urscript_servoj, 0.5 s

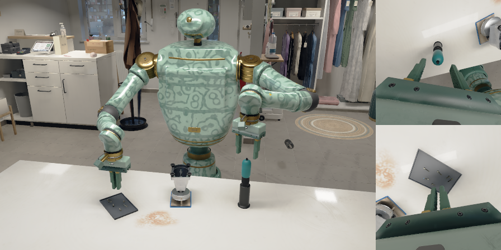R joints 52 27 -45 77 89 -121 -106, 537 -235 81, 0 0 -100, -3 -100 0, 8. L joints 73 50 -64 109 123 -127 70, 457 249 226, -1 0 -100, -49 -87 1, 60. Torso joints 341. Base. Camera 1554 244 735, -92 -18 -35, -19 98 0
servoj([0.9036, 0.4722, -0.7839, 1.3474, 1.5451, -2.1072, -1.8502]) # right
rq_move(237) # right
servoj([1.2720, 0.8700, -1.1188, 1.9010, 2.1479, -2.2133, 1.2186]) # left
rq_move(115) # left
set_torso([0.341])
set_base([0.000, 0.000, 0.0000])

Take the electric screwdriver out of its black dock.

servoj([0.8439, 0.4908, -0.8100, 1.3984, 1.4980, -2.0345, -2.4657]) # right
rq_move(234) # right
set_base([0.000, 0.000, -0.0001])
